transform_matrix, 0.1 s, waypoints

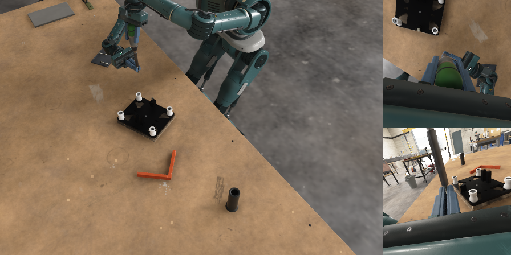R 505 14 120, -17 99 1, 99 17 0, 4. L 509 21 291, 23 11 -97, 43 -90 0, 33. Base. Camera 987 1182 1256, -34 -52 -78, -83 55 0
right matrix: 0.005 0.985 -0.172 0.505 -0.012 0.172 0.985 0.014 1.000 -0.002 0.013 0.120; gripper: 0.004
left matrix: 0.874 0.427 0.234 0.509 0.412 -0.904 0.112 0.021 0.259 -0.002 -0.966 0.291; gripper: 0.033
base: 0.000 0.000 0.000

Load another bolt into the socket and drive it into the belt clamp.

right matrix: 0.004 0.985 -0.172 0.505 -0.012 0.172 0.985 0.014 1.000 -0.002 0.013 0.120; gripper: 0.000
left matrix: 0.875 0.424 0.235 0.508 0.409 -0.906 0.112 0.022 0.260 -0.002 -0.966 0.291; gripper: 0.000
